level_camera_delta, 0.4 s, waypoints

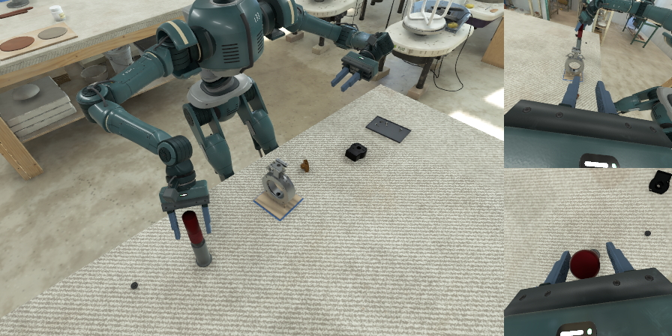R -182 663 417, 9 87 -49, -98 0 -19, 66. L 254 558 881, -74 33 -59, -63 1 78, 30. Base. Camera 836, -4 73 69, 100 5 0

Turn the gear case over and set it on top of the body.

R500458508500500500500 L530572477534500457512 B500500500
